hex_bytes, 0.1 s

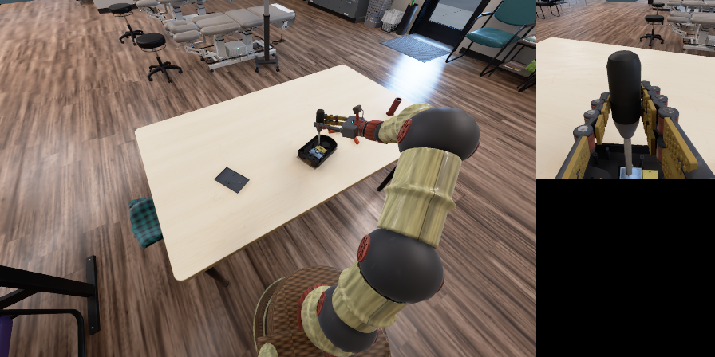R 242 576 739, -71 32 63, 65 -4 76, 36. Base. Camera 794, 0 81 59, 100 0 0

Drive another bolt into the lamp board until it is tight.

7F08997A27FB86282DFFF800800800
